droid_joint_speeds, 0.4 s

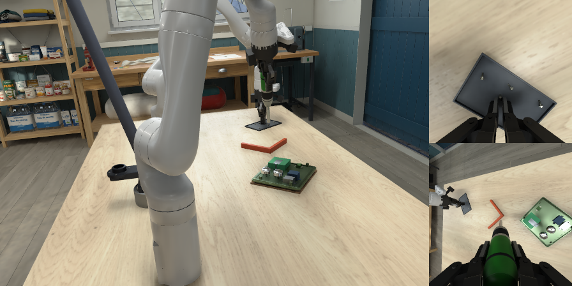R joints 30 18 -24 95 -2 41 -49, 388 109 1059, 17 44 -88, 4 -90 -44, 37. L joints -43 50 -23 90 26 45 37, 511 584 788, 0 0 -100, -46 -89 0, 6. Camera 71 -945 1265, 12 93 -34, 99 -16 -7

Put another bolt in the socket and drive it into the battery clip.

[0.00, 0.00, 0.00, 0.00, 0.00, 0.00, 0.00, 0.67, 0.00, 0.01, 0.00, 0.00, 0.00, 0.00, 0.00, 0.99]
